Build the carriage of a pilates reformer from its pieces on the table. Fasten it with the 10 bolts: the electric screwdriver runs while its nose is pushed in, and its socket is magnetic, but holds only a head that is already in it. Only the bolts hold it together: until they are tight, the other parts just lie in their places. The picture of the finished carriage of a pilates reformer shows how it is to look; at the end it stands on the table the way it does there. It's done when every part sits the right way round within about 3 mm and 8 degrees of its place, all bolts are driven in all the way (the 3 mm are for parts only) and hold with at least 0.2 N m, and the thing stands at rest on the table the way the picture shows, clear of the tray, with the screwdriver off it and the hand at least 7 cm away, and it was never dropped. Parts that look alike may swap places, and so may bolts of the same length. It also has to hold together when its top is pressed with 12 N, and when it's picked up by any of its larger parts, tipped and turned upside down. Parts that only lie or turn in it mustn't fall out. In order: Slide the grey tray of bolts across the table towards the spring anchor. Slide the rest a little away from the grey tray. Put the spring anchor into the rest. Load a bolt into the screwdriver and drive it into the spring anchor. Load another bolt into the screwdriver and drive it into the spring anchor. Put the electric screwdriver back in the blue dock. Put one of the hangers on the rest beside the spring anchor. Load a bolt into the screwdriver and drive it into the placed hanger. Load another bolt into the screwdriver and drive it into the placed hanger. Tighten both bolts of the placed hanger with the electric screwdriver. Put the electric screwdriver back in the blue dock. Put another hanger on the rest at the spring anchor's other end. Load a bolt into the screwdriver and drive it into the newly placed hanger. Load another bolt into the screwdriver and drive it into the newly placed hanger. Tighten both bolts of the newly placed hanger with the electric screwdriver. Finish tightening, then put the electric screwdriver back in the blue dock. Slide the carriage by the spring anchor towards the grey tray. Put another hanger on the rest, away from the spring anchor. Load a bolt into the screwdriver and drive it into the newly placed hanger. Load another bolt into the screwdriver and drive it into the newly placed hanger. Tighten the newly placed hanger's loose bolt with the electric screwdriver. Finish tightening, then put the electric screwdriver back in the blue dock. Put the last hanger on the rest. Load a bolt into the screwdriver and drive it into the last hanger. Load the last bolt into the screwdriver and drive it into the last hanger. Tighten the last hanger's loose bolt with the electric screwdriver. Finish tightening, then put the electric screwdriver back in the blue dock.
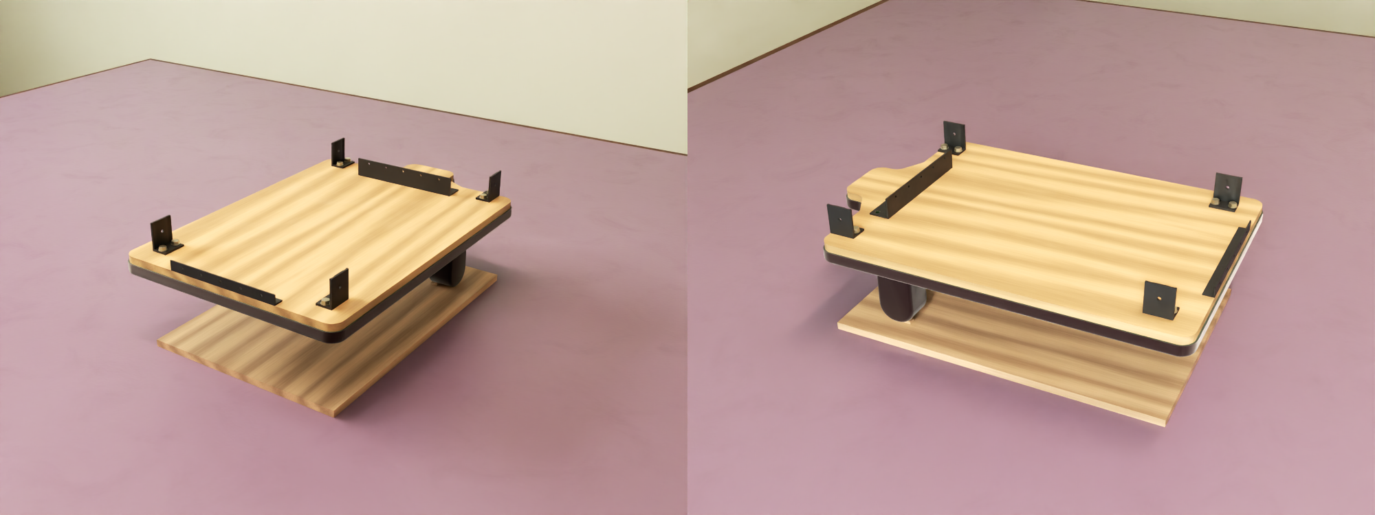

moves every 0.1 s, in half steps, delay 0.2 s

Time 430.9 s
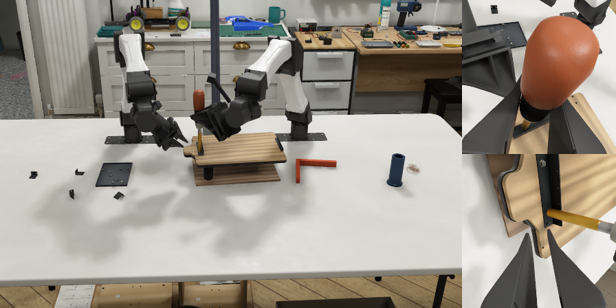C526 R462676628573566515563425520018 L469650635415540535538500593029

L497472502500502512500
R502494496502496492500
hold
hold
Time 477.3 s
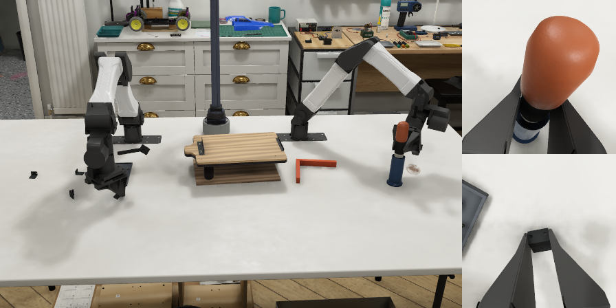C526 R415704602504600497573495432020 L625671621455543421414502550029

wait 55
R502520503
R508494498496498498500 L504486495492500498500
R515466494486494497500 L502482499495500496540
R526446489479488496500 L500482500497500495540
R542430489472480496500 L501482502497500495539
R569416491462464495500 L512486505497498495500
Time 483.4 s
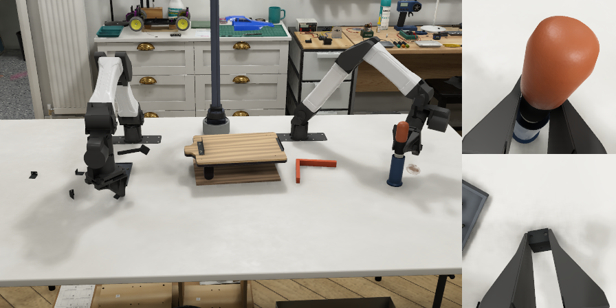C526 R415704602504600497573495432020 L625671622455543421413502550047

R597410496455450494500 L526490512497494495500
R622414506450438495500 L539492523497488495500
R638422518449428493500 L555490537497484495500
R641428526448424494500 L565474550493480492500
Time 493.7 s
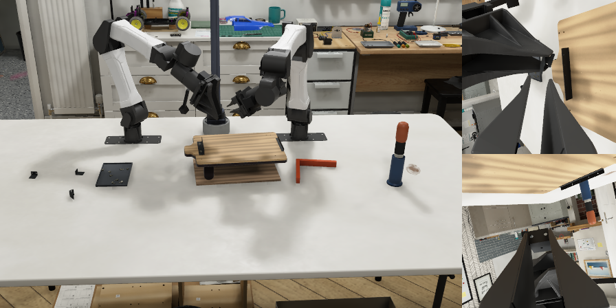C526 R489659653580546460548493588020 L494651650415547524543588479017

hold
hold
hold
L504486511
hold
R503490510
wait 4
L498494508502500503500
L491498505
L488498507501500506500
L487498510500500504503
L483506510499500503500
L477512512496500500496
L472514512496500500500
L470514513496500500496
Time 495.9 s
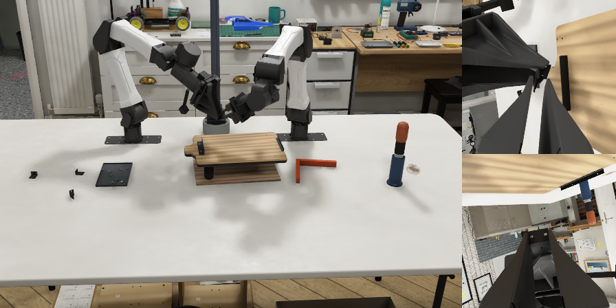C526 R489659653580546461548493588020 L489655652415546526542589481013

L497494502493498500497
L498494504493498500497
hold
L500494504493498500497
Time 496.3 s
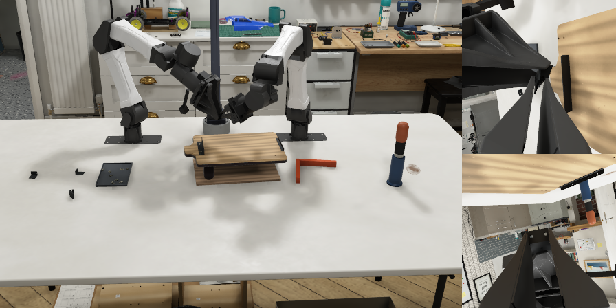C526 R489659653580546461548493588020 L488656652415546525542589481008

hold
hold
hold
hold
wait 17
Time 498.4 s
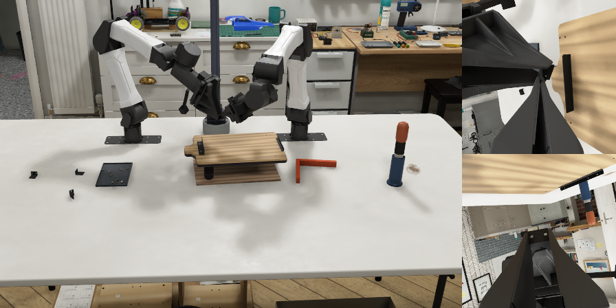C526 R489659653580546461547493588020 L488655652415546525542589480001

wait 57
R504488507495494496515
R504488507495494496506
R504488507495494496496
hold
R504488507495494496496
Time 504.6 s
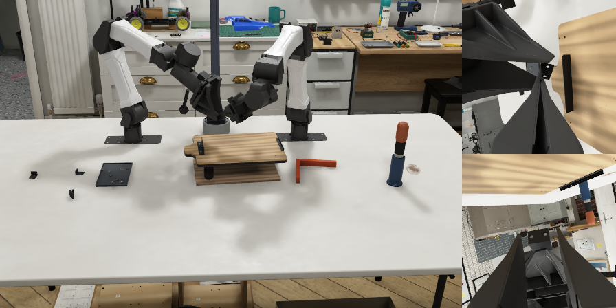C526 R489660653580546461547493588026 L488655652415546525542589480001

hold
hold
R504488507495494496506
hold
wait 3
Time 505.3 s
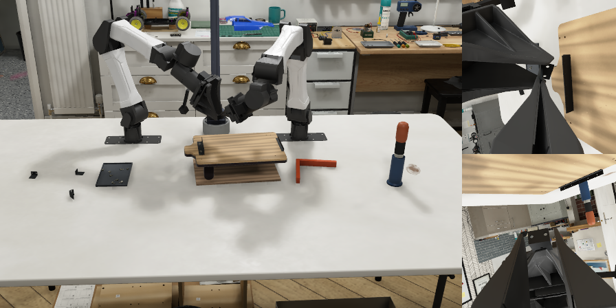C526 R489660653580546461547493588027 L488655652415546525542589480001

R499490505
R492490502497496499500
R483488503497498499500 L501496502497500499500
R476484510498498501500 L500496500
R464480510497498502500 L499496498498500501500
R451476504491498508500
R437492484486498520503 L498492501496502500500
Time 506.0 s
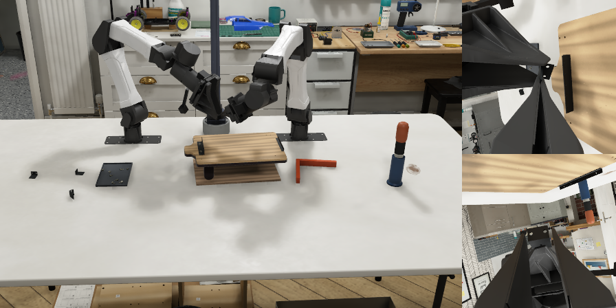C526 R487658653580545460548493588026 L488656652415546525542589480001

R419524457480500537500 L492488507485506498500
R402552433476500554496 L485486514473512493500
R390562421472496566500 L474490523459520485500
R381568417470488576500 L462500527445530477500
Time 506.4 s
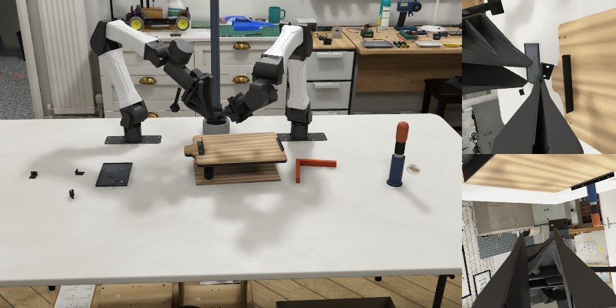C526 R478660649574551455550504586029 L487656652415547525542588479001

R370574419475482583496 L455518527438538469500
R362570424476476584500 L454534525434542463500
R356562430480470584500 L457542518430544460500
R354558438486464585497 L463554513430544456500
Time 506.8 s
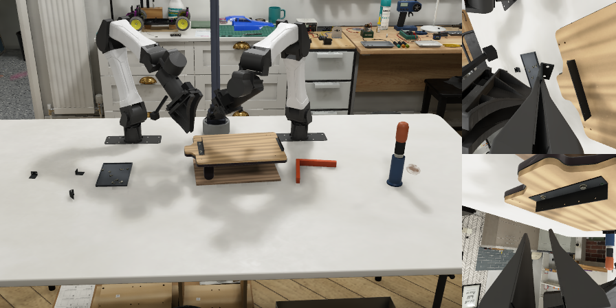C526 R463669638558565451544525586021 L480656657423558526544578456001

R350560447493458586500 L466566506430546453500
R346560456501454583500 L469572502429548451500
R343556467507448582500 L469574500431550450500
R345554478515442577496 L473572497434550451500
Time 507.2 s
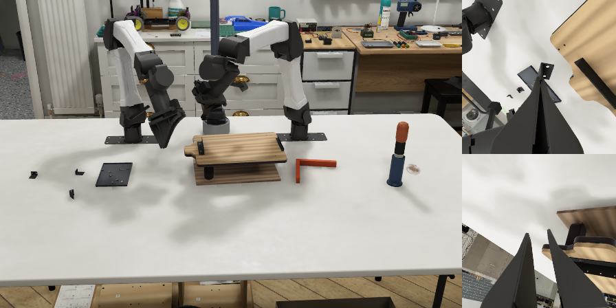C526 R443679629538579452522542588018 L472661662438576521540553425001

R349554492522434573500 L476570495439548452500
R356554504532430565500 L486566492447542457500
R369554515537430555500 L493562488459532462500
R392554522540434544497 L501552486470522469500
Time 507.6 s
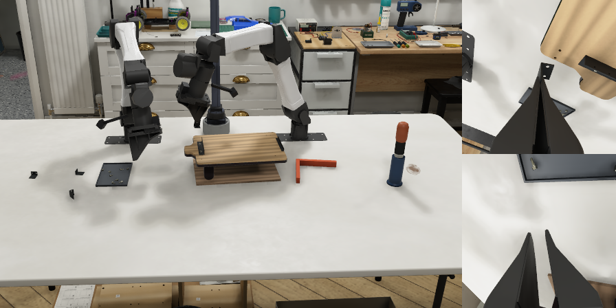C526 R418689626516593466487536592014 L464671666459591508524519405001

R420550526537444531507 L504540484481514476500
R449544523532454523500 L504526484
R471534517525466515500 L505516485
R483524510518478510500
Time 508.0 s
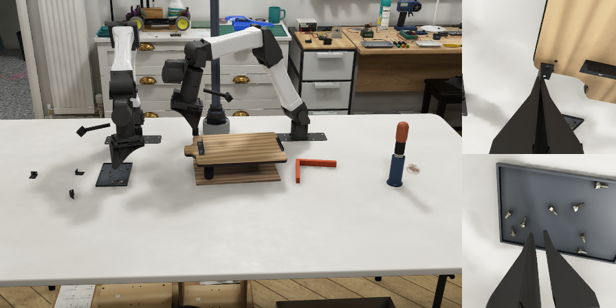C526 R405697629506599484463517591011 L464677666470595502518508402001

hold
hold
hold
hold
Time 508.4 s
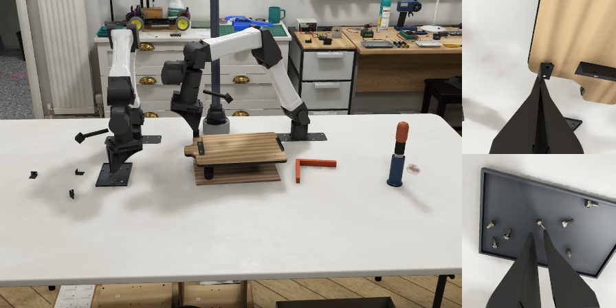C526 R404701631504600492453509588011 L464677665471596501517506402001

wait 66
R492502502504498502500 L501510495499500494500
R497504502503500501500 L501512495500498496500
R499510503 L501514495500496496500
R499514503505500501500 L501514495499496494500
R500518504507500500500 L502514492
R499520505
R499518505507500500500 L502518492498496492500
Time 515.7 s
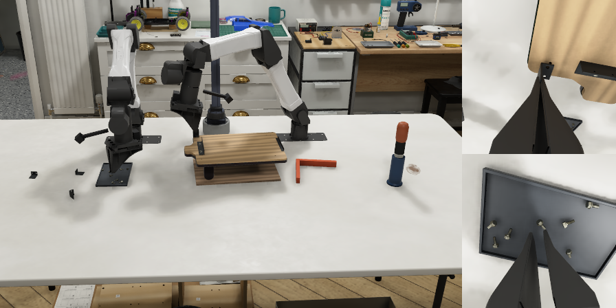C526 R404701631504600492453509588011 L464677665471596501517506402001

R499516503507500500500 L500522493
R498516504 L500526493499496491500
R499518505507500500500 L500528493
R499516505507500500500 L500528493499496491500
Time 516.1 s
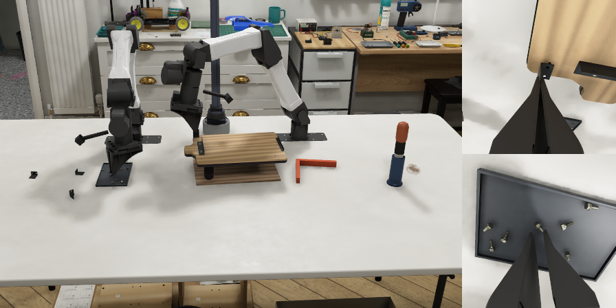C526 R404702631504600494453507588011 L464678664471596500518505402001

R500516504 L500526493
R499516505507500500500
L500524493
R498504501503500501500
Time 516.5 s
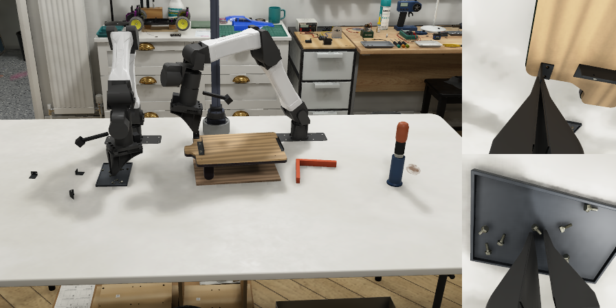C526 R404704632504600497453505588011 L464679664473596500518505402001

R500490496496500500500
R501486495496500500497
hold
R499486494
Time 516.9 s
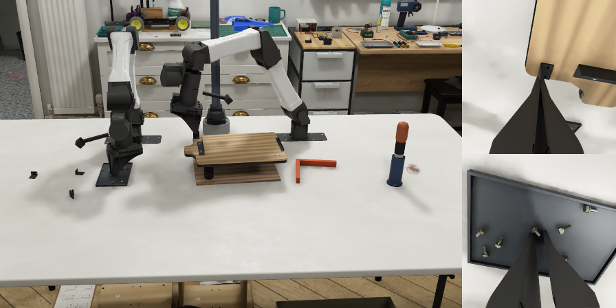C526 R404704632504600497452504588009 L464679664473596500518505402001

R499486494
R499486494494500501500 L501524495500498493500
R497486490492500502500
R495484487
R491484485489500504500
R490482483490500506500
R489482481488500507500 L500522496
R488482479
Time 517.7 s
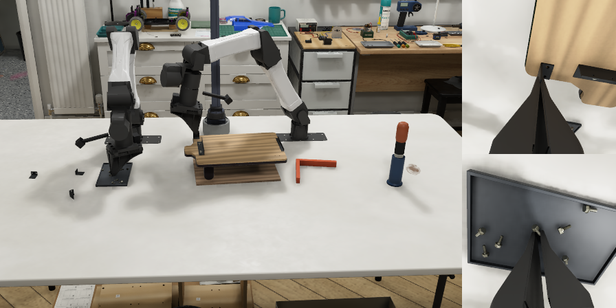C526 R404704632504600497453504588005 L464679664473596500518505402001

R488482479488500507500
R487486482490500506500
R488496488495500508500
R489508493500500507500
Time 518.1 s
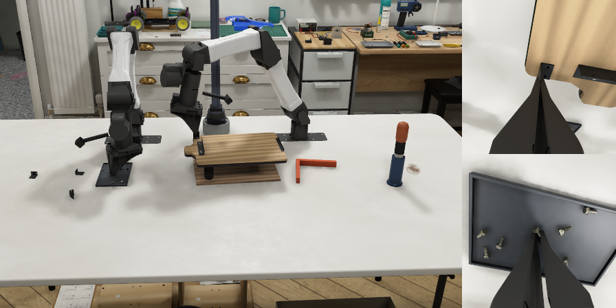C526 R403704631503600497453504588005 L464679664473596500518505402001

R490512494501500506500
R490514494503500505500
R491514496503500505500
R492512495501500506497
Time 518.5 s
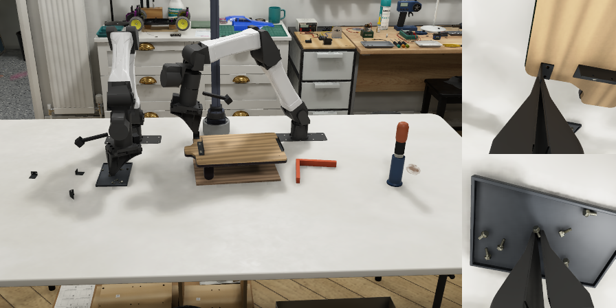C526 R403704631502600496453504588005 L464679664473596500518505402001

hold
R491512496
hold
hold
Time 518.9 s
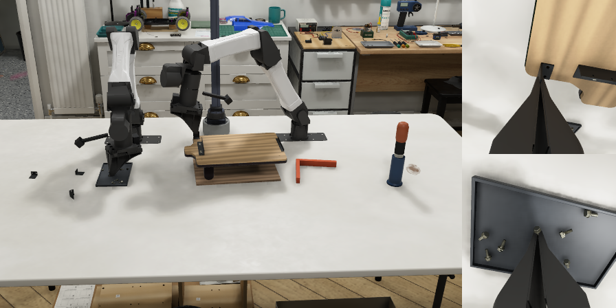C526 R403704631502600497452504588002 L464679664473596500518505402001

R491512496503500505506
hold
hold
hold
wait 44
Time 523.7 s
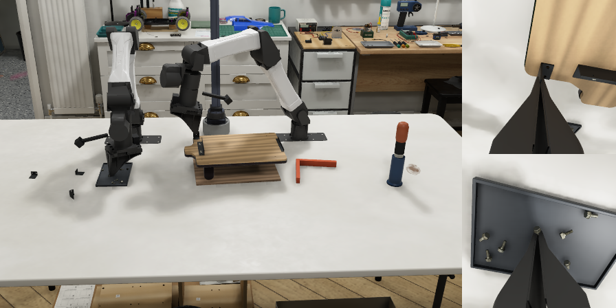C526 R402704631501600497453503588002 L464679664473596500518505402001

hold
hold
hold
hold
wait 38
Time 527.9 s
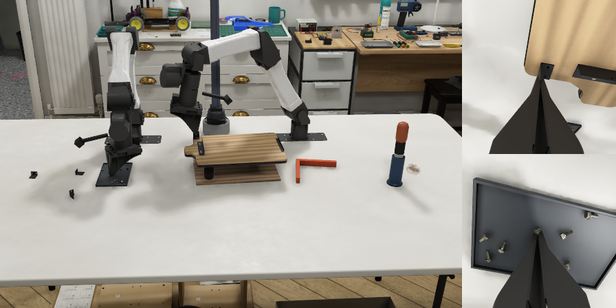C526 R402704631501600497453503588002 L464679664473596500518505402001

L500512496500498496500
L499494498498500501500
L497482499497500507517
L497480499
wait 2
L497478499
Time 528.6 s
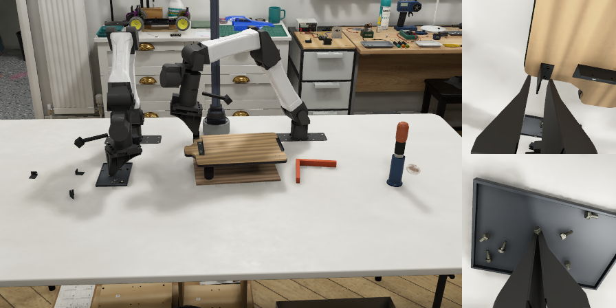C526 R402704631501600497453503588002 L464679664473596500518505402017

L500470500500500507500
L502460499501498509500
L503450501
L505440501499498510500
L508426502500496512500
L514422501500490512505
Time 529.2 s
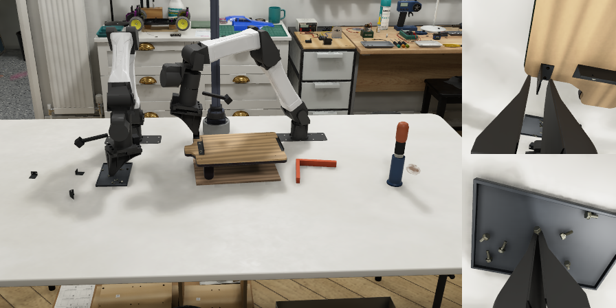C526 R402704631501600497453503588002 L464678664473596500518505402017

L523424496504482511500
L535446489513468506500
L549494480527452495500
L564530474540438485503
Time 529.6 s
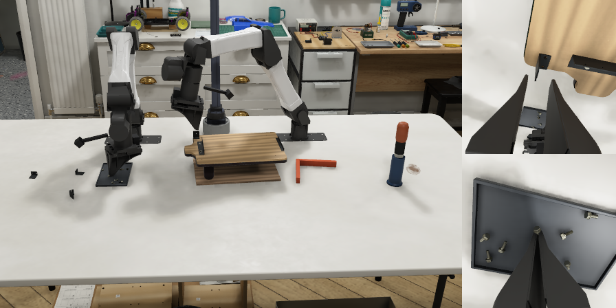C526 R402704631501600497452503588002 L466673663471596499521506402022

L568538469546426484500
L573532471547420486503
L579508472547418493500
L580484471542416501503
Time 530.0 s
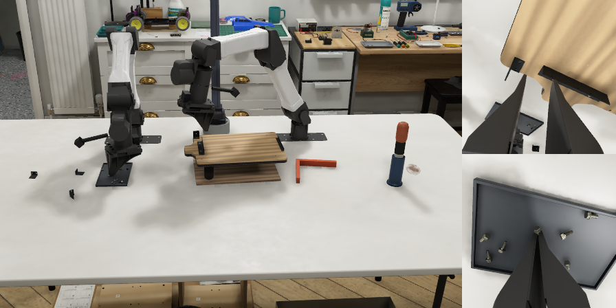C526 R402704631501600497452503588002 L475673655472596503550518415028

L581466468539414507500
L581448464534412515503
L583428460528414520500
L586412456521414527503
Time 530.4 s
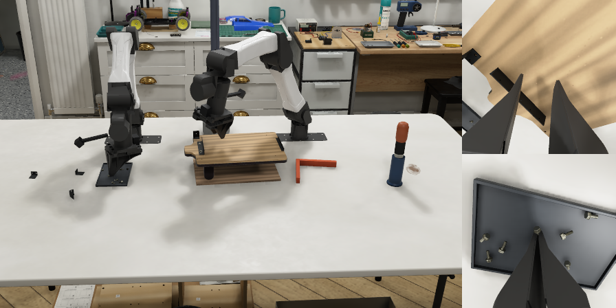C526 R402704631501600497453503588002 L486674647471595508576528441034

L589400450514416531500
L594396451509418534503
L602392456504422537500
L609392464500424539500
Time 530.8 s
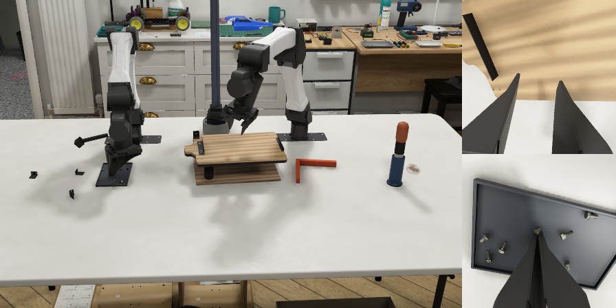C526 R402704631501600497452503588002 L500664637459591500589540478040

L610392470497426539500
L609392475492428537505
L612392480487432538500
L614394488483434538503
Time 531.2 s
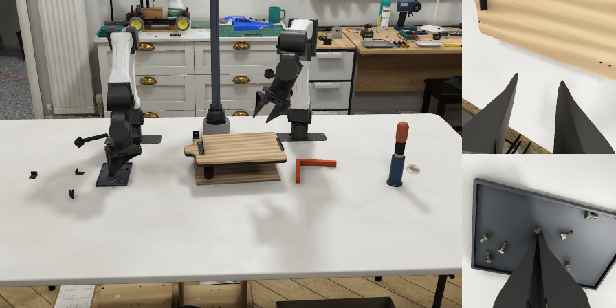C526 R402704631501600497452503588002 L522649628449583478583554515045

L620396494480434537500
L622398502480434537503
L621400507480434537500
L622406514479434538503
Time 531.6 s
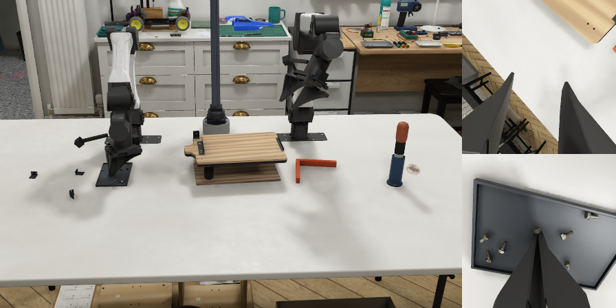C526 R402704631501600497452503588002 L543635626451574454565567537051

L622416518481432539500
L624432517486432543504
L628456508492434549500
L633478498498436555503
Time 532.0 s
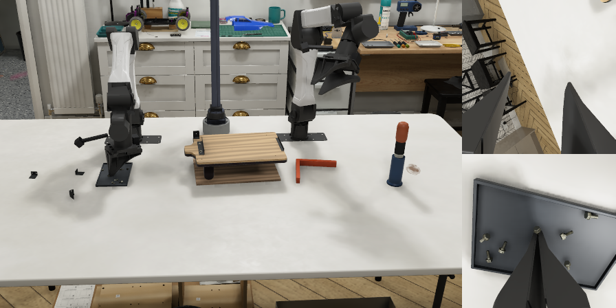C526 R402704631500600497452503588002 L562625628460564434542577549058

L635498492501438560500
L636512489504442565503
L639534483505446571500
L642554481508448577500
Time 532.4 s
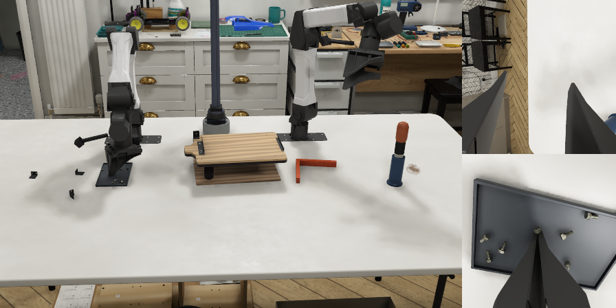C526 R402704631500600497452503588002 L585622630474555421502582557064

L641572484510452580500
L639582487511454582504
L635590492511458582500
L628602496512460583500
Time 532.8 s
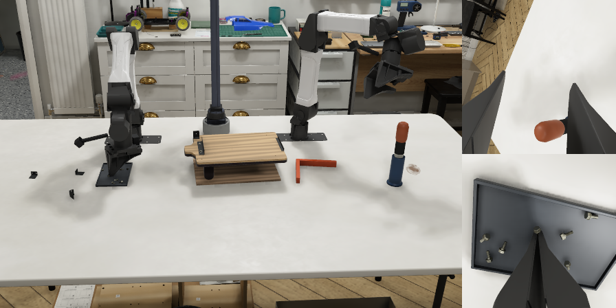C526 R402704631500600497452503588002 L603630629476552418466574558068

L618614502512462583500
L607624508512462583504
L598632512512464583500
L590632514513464581500
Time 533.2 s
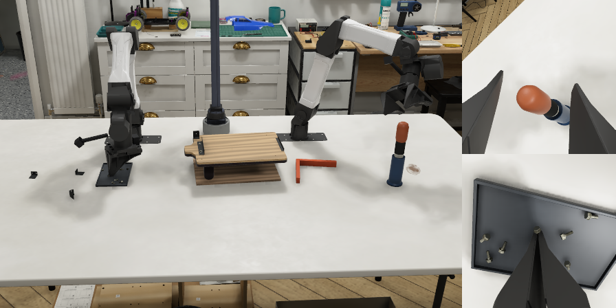C526 R402704631500600497452503588002 L624648630473549417428547551072

L579626516511466577500
L566612517508470568500
L549588515505476555500
L534562510503482540500
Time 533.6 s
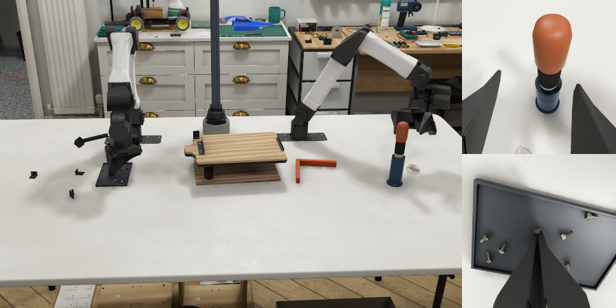C526 R402704631500600497452503588002 L636666633470546416410514540072

L521536504
hold
hold
hold
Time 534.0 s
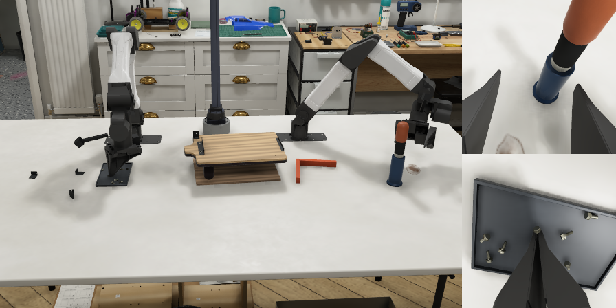C526 R402704631500600497452503588002 L639672634469544416406501535072

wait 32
L497500495495500503500
L487478487491506493500
L477470477492510491500
L468468470491512489500
L458468460491516489500
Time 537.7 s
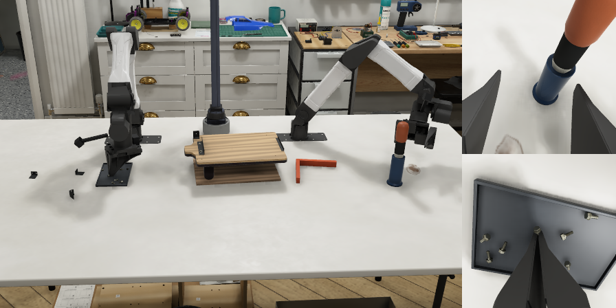C526 R402704631500600497452503588002 L639672633469543415406500535072

L450466455489518490490
L448466456489518490500
L449464458489518490485
L453464463489516490500
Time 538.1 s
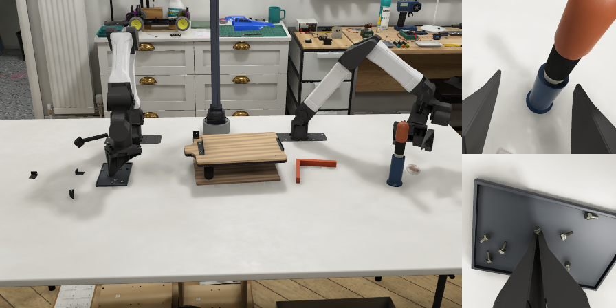C526 R402704631500600497452503588002 L634672629464543417409501540068

L460464468489514490497
L470474476493510492500
L481486483495508496500
L489490490498504497500
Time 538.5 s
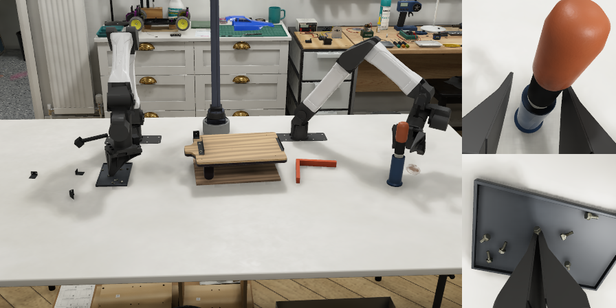C526 R402704631500600497452503588002 L627672623457543421412501548050

L494490494
L497490495498502497460
L497490495498502497460
L497490495497502495490
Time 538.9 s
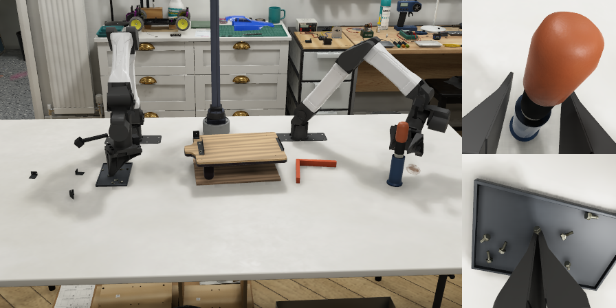C526 R402704631500600497453503588002 L625672622455543421413501549050

L497490495497502495490
L497490495497502495490
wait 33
R503498498497500499500 L499470494492500498500
R515478494492500495500 L500436493486498499500
R523462491487506489500 L500410493482496501500
R528450488482514485500 L499388494479494501500
R540442488480530477500 L500366496478492499500
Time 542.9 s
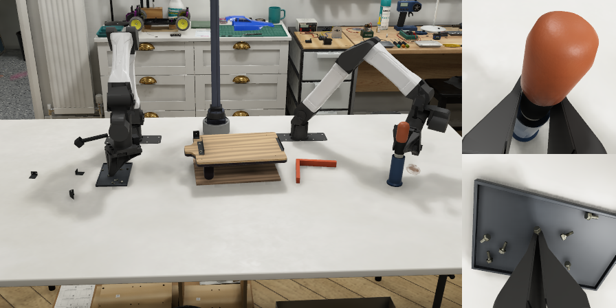C526 R403704631501600496452504588002 L625671622455542421413500550029

R552446490484546470500 L496342498477492497500
R566454498493560460500 L492336498479492496500
R578460502500572453500 L489338497484490496500
R587468513510580450500 L478346494486494497500
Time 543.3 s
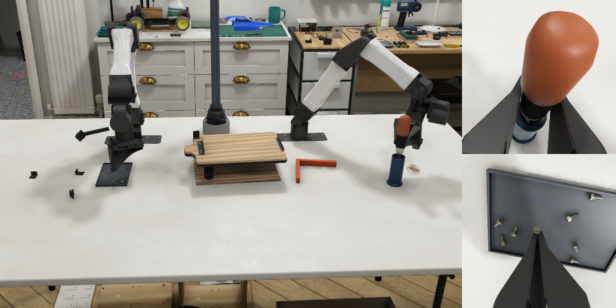C526 R407698629508599488466514593002 L625662622458541420412501547029

R595478523521584448500 L464354491
R602480530528586446500 L438366481487506501500
R605478536535586445500 L403382469484518505500
R609474538542586445500 L370392461480530502500
